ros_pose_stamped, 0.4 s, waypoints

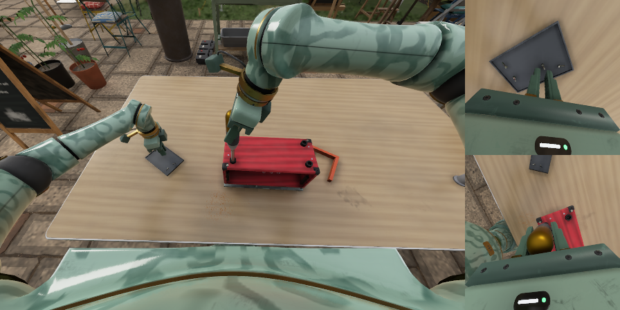R 398 4 297, 7 34 -94, 98 -19 0, 34. L 520 302 34, 0 0 -100, 97 24 0, 11. Base. Head 0 57. Camera 141 0 589, 54 0 -84, 0 -100 0
right_pose: {position: {x: 0.3978, y: 0.0040, z: 0.2970}, orientation: {x: -0.758, y: -0.629, z: -0.135, w: 0.110}}
right_gripper: {position: 0.0338}
left_pose: {position: {x: 0.5198, y: 0.3017, z: 0.0338}, orientation: {x: -0.618, y: -0.786, z: 0.002, w: 0.001}}
left_gripper: {position: 0.0111}
base: {forward: 0.0000, left: 0.0000, turn_left: 0.000}
head: {pan: 0.001, tilt: 0.996}

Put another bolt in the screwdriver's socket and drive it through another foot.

right_pose: {position: {x: 0.3968, y: 0.0045, z: 0.3231}, orientation: {x: -0.758, y: -0.629, z: -0.135, w: 0.110}}
right_gripper: {position: 0.0238}
left_pose: {position: {x: 0.5197, y: 0.3016, z: 0.0342}, orientation: {x: -0.618, y: -0.786, z: 0.002, w: 0.001}}
